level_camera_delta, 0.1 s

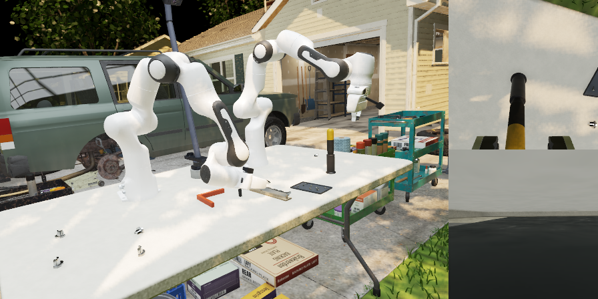R 111 403 1329, 74 33 58, -62 -1 79, 43. L 590 172 1440, -11 99 8, -60 0 -80, 37. Camera 447, -1 19 98, 100 8 0

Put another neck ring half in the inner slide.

R500500500500500500502
